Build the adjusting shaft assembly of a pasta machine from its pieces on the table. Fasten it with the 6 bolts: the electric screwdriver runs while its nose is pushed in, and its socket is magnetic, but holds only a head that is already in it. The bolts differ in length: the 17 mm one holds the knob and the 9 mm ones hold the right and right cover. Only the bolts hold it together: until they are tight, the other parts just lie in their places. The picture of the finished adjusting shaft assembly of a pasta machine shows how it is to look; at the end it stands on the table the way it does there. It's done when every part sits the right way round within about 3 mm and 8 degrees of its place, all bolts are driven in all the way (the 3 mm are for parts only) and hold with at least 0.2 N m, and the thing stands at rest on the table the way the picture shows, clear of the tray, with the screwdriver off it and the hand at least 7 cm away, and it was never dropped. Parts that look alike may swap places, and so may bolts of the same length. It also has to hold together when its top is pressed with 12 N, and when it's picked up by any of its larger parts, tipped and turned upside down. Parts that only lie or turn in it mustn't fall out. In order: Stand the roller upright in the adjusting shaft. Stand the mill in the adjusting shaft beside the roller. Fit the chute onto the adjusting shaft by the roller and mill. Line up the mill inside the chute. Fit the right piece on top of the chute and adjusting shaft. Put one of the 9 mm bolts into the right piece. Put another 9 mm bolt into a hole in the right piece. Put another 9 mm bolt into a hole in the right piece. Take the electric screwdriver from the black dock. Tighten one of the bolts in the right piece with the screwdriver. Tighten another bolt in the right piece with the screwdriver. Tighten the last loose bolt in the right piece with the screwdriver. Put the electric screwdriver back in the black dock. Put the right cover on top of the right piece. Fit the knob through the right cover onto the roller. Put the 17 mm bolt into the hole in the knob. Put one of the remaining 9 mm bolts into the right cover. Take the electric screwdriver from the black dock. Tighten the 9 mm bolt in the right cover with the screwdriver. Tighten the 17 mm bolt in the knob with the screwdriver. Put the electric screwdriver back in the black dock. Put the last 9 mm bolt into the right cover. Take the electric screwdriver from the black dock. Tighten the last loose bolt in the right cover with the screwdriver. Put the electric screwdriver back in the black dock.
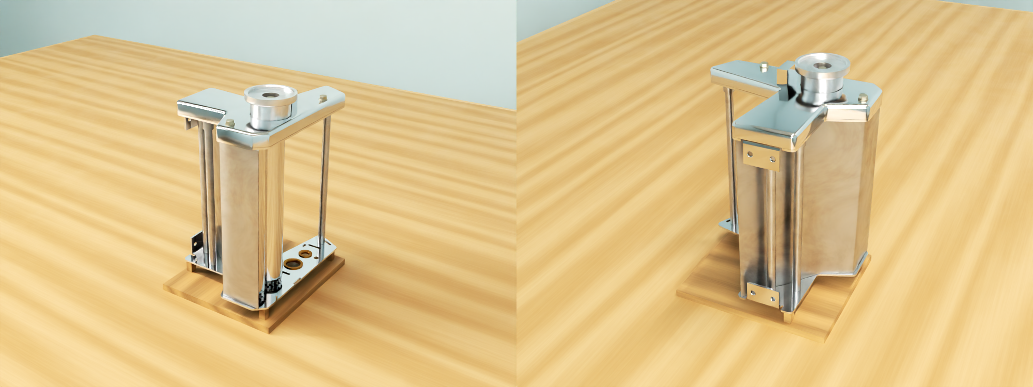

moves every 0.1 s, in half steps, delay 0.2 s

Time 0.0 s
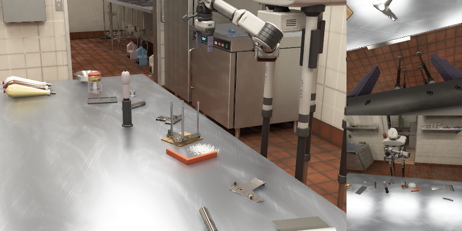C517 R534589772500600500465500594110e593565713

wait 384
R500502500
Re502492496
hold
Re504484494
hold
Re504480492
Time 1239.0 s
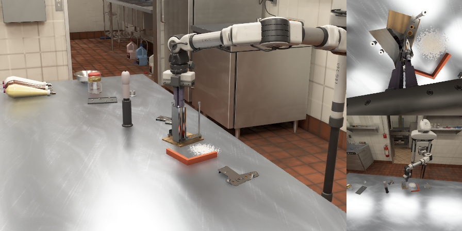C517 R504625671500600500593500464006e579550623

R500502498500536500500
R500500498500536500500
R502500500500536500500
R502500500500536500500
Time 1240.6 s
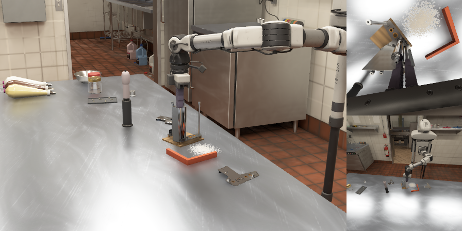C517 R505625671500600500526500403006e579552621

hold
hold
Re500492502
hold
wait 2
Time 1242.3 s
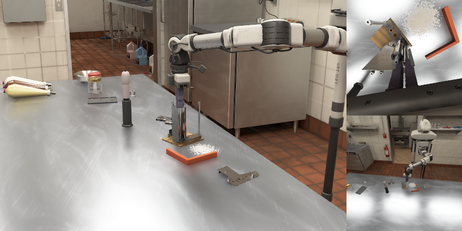C517 R505625670500600500526500403006e579551621

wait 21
R500498500500500500514
R500498500500500500506
hold
hold
hold
hold
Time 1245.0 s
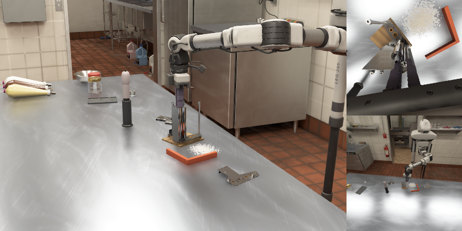C517 R504624671500600500526500403012e579551621

R500502500
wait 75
R500498500
R502496500
R502490500
R500484500
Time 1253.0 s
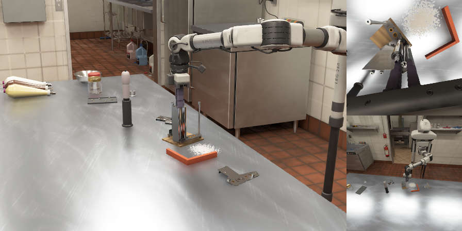C517 R504624671500600500526500403012e579551621

R500478500
R500476500500500500503
R504478502500498500500
R510484506500494500495
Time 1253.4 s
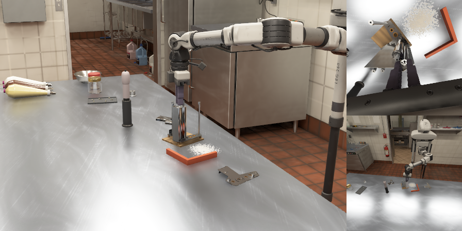C517 R505621671500600500526500403012e579550621

R514492510500490500500
R516498513500486500485
R519500515500484500500
R518500513500486500500
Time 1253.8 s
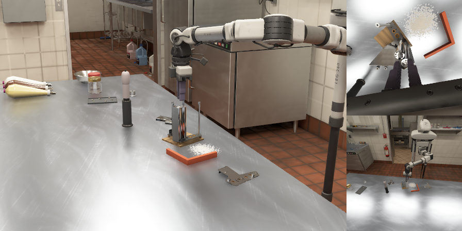C517 R506618672500600500529500404015e580547621

R512500510500492500500
hold
hold
hold
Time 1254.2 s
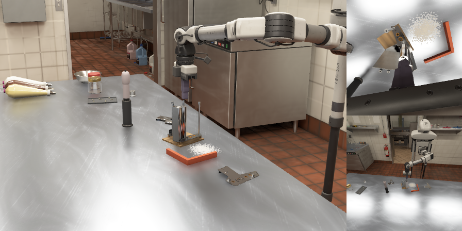C517 R510618674499600500538500408000e581546620

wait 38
R500502500
hold
R500504500
hold
R500502500
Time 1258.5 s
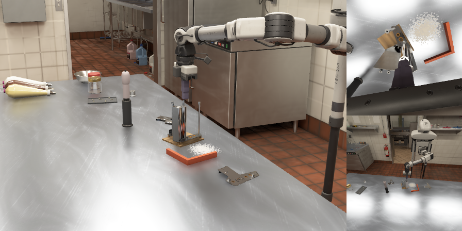C517 R510618675500600500538500408000e581546620

R500502500
R500504500
hold
R500502500
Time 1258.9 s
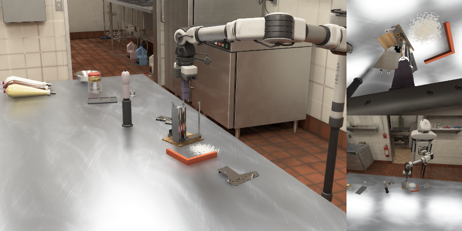C517 R510619675500600500538500408000e581546620

R500502500500498498500
hold
R500502500500500500500
R500500500
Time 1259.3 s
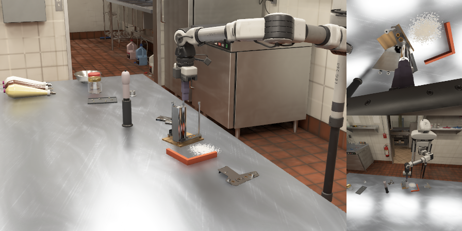C517 R510619675500600500539500408000e581547620

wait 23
R500502500
hold
R500504500
hold
hold
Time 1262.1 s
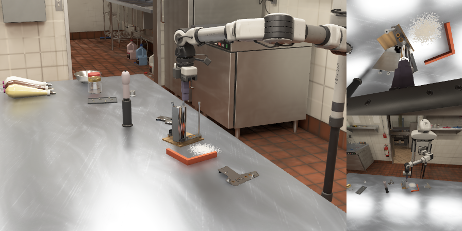C517 R510619675500600500539500408000e581547620

R500502500
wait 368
R500500500
R498496500500498500514
R492496496500488500507
R486496492500474500509
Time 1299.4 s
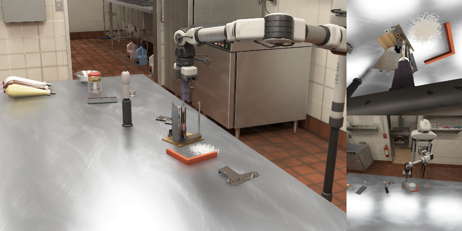C517 R510619675500600500539500408000e581547620

R484498491500468500500
R484498491500466500508
R482498491500466500500
R484496491500466500500
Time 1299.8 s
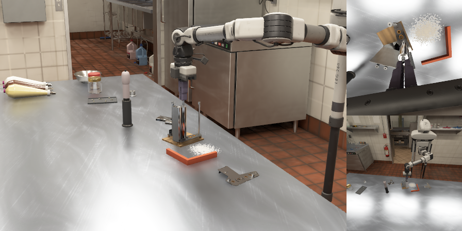C517 R508619673500600500553500415008e580546621

R488502494500464500500
R494510498500464500500
R498514500500466500500
R498514500500466500504
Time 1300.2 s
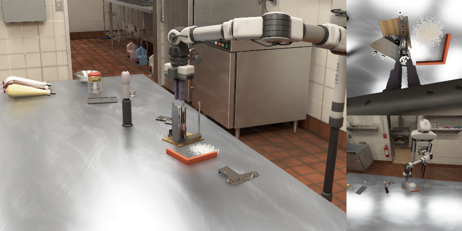C517 R504618672500600500573500432012e579546623

R498514502500468500500
R498514502500470500500
R500510500500480500500
R500504500500492502503
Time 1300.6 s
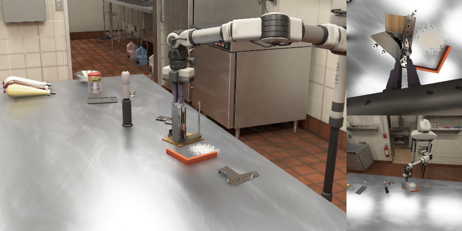C517 R504621672500600500588500453012e578547624

R500500500500498502497
R500500500500500500500
hold
R500500500
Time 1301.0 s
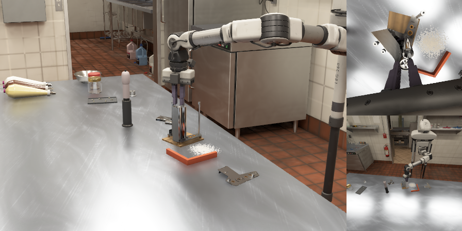C517 R504623672500600500592501461016e579547624

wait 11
R500502500
R500504500
R502508500
R502508500
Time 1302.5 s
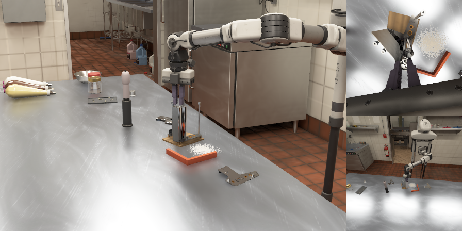C517 R504623672500600500592500461013e578547624

R502508498
hold
hold
hold
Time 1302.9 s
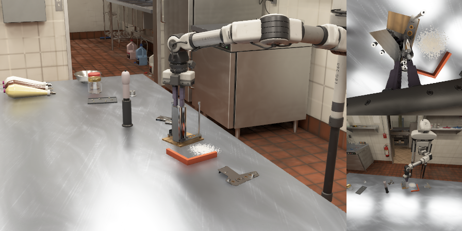C517 R504624672500600500592500461013e578548623

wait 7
R500502500
hold
hold
hold
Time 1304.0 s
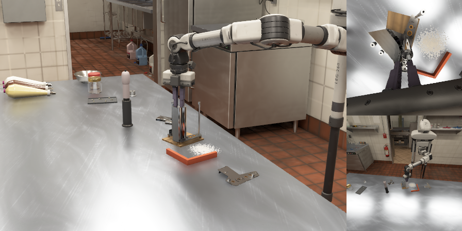C517 R504625672500600500592500461013e578548623

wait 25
R500500500500502500487
hold
hold
hold
hold
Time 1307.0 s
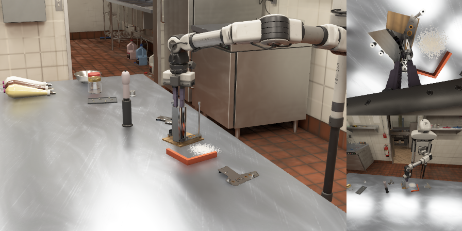C517 R504625672500600500592500460008e578548623

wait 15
R500502500
R500502500500502500500
R500502498500514500500
R500502496500528500500
R502502496500534500500
R502502498500534500500
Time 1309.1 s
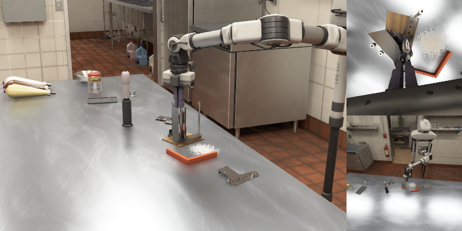C517 R504625671500600500590500456006e578548623

R502502498500534500500
R502502498500532500500
R500500498500532500500
R500502500500534500500
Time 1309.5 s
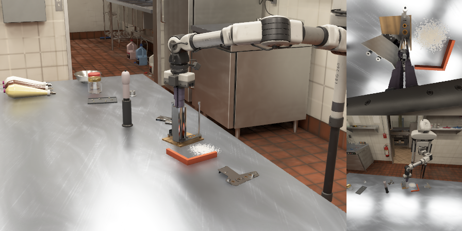C517 R504625671500600500576500435006e579549622

R500502500500534500500
R502500500500534500500
R502500498500532500500
R500502498500532500500
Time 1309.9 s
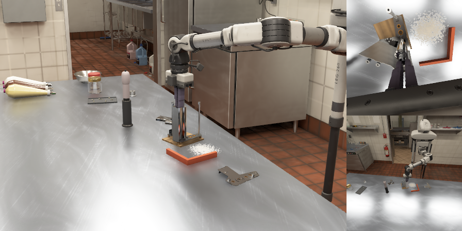C517 R504625671500600500558500418006e579550622

R500502498500534500500
R500500500500530500500
R500500500500518500500
R500502500
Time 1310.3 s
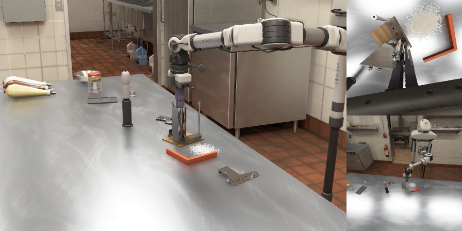C517 R505625670500600500536500407006e579551621

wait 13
R500500500
hold
hold
hold
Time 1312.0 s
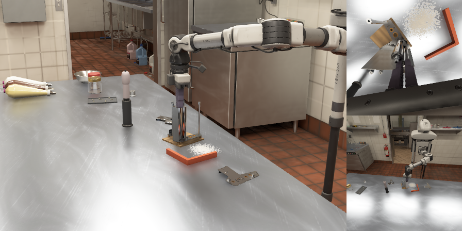C517 R505625670500600500529500404006e579551621

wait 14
R500500500500500500514
R500500500500500500506
hold
hold
hold
hold
hold
hold
hold
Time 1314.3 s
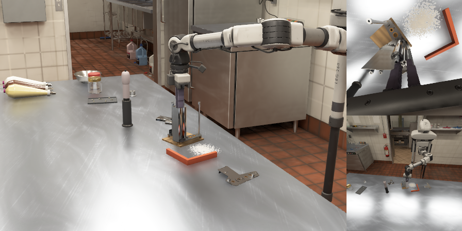C517 R505625670500600500529500404012e579551621

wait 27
R500498500
R500496500
R500490500
R500478500
R502468500500498500500
R512466498500494500500
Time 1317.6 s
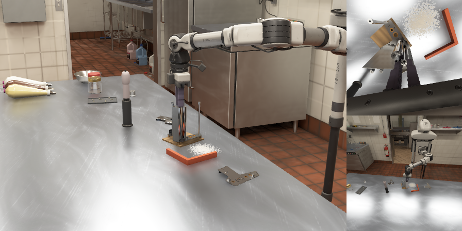C517 R505623670500600500529500404012e579550621

R520470497500490500500
R524476497500486500500e516472487
R524484499500486498500
R514494498
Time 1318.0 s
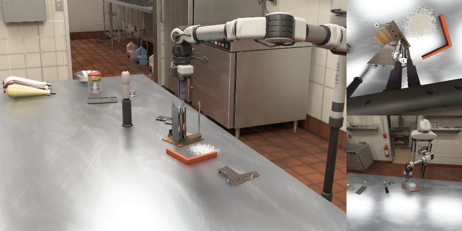C517 R508616670500600500534500406012e581546620

R504498500500498500500
hold
R500500500
hold
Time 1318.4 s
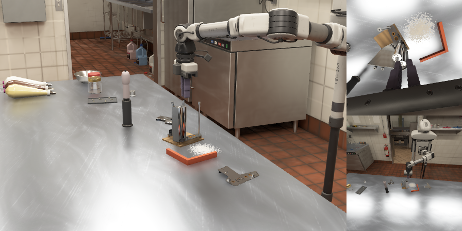C517 R510615670500600500539500408012e583543618

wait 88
R498502500500498500500
R492504502500488500500
R486508502500476500500
R482512503500470500500
R482514503500470500500
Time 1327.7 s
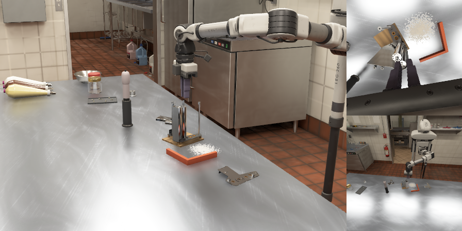C517 R509615670500600500542500409012e583543619

R482518505500472500500
R486524502500478500500
R492528500500486500500
R498526500
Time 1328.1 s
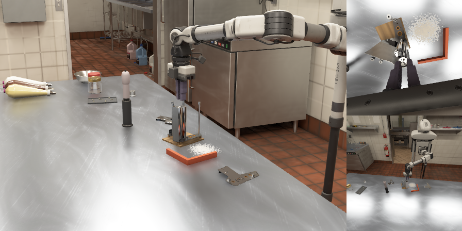C517 R506618671500600500560500420012e580545622

R500516500
hold
hold
hold
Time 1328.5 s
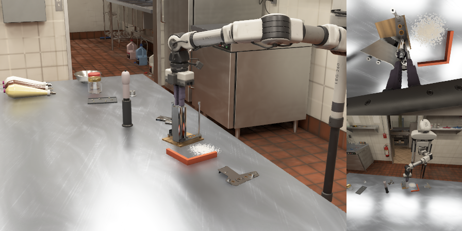C517 R505623671501600500565500424012e579547623

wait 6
R500502500
R500504500
R498504500500500502500
R498502502
hold
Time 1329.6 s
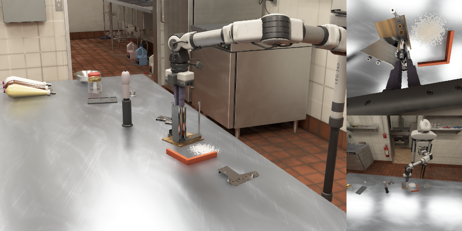C517 R505624671500600500565500424012e579548623

hold
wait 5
R500502500
hold
hold
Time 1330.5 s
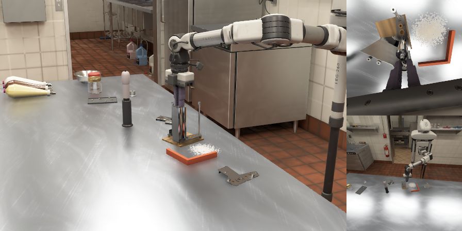C517 R504624671499600500565500424012e579548622

hold
R500502500
hold
hold
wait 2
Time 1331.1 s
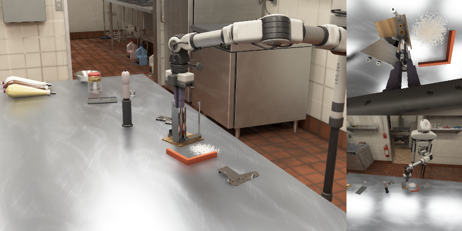C517 R504624671499600500565500424012e579548622

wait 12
R500502500
hold
hold
hold
hold
hold
hold
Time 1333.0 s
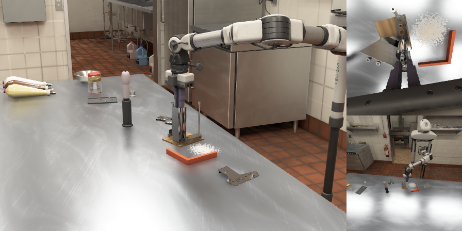C517 R504625671499600500565500424012e579548622

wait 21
R500502498500500500488
hold
hold
hold
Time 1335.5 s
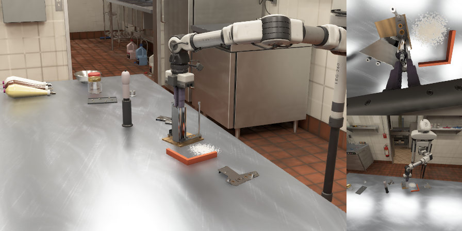C517 R504625671499600500565500424012e579548622

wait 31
R500500500
hold
hold
hold
hold
hold
hold
hold
hold
hold
hold
hold
hold
hold
hold
R498500498
hold
R498500498
hold
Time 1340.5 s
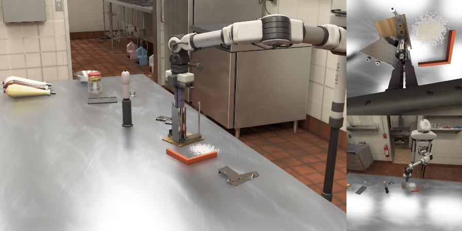C517 R504625671500600500565500424006e579548622

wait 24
R500500498498500500514
R500500498498500500506
hold
R500500500
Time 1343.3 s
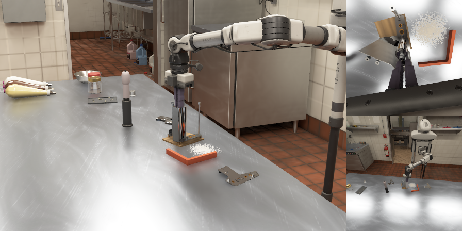C517 R504625670500600500565500424006e579548622

hold
hold
hold
hold
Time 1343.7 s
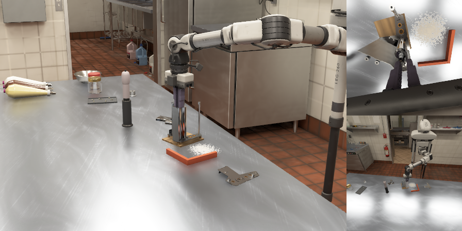C517 R504625670500600500565500424012e579548623

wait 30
R500496500
R498490500
R498478500
R502470500500502500500
R508468500500512500500
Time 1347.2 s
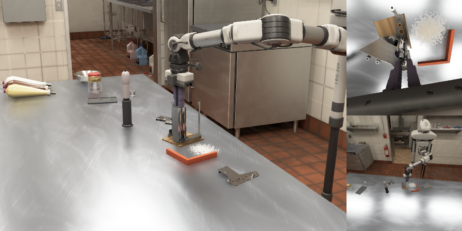C517 R504624670500600500565500424012e579548623

R514472500500522500500
R520478497500528500500
R522486497500530498500
R520492497500528498500
